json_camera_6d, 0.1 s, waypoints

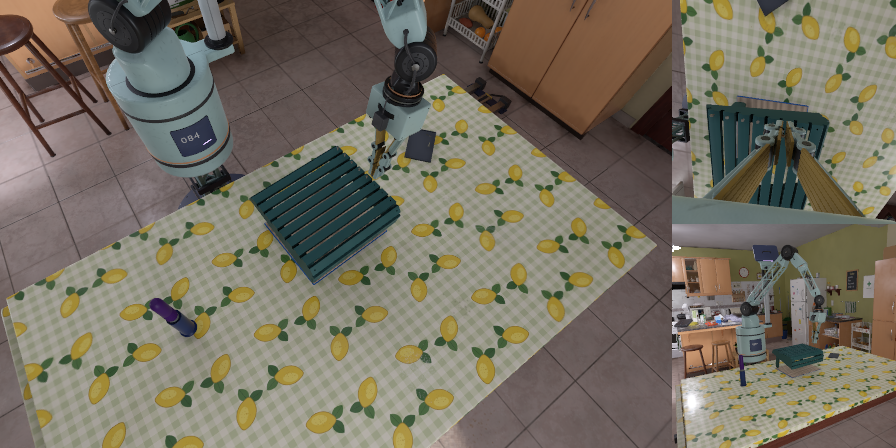R 114 -152 1031, -14 57 81, 63 68 -38, 6. Base. Camera 1050, 0 -50 -87
{"arm": {"position": [0.114, -0.152, 1.031], "rotation": [0.768, -0.454, 0.453, 0.626, 0.683, -0.377], "gripper": 0.006}, "base": [0.000, 0.000, 0.000]}

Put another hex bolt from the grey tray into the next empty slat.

{"arm": {"position": [0.103, -0.132, 1.028], "rotation": [0.764, -0.431, 0.480, 0.625, 0.677, -0.388], "gripper": 0.006}, "base": [0.000, 0.000, 0.000]}
